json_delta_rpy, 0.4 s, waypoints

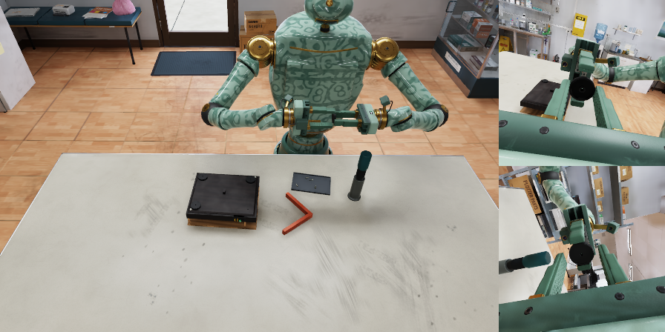R 472 -8 319, -1 100 0, 0 0 100, 47. L 470 15 317, 1 -100 0, -100 -1 0, 35. Base. Camera 1440 -239 991, -73 -2 -68, -3 100 0

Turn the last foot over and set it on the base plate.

{"right": {"position": {"x": -0.8, "y": 3.8, "z": -0.5}, "rotation": {"roll": -0.1, "pitch": -0.1, "yaw": -0.1}}, "left": {"position": {"x": -0.1, "y": -0.1, "z": 0.0}, "grip": 0.26}}
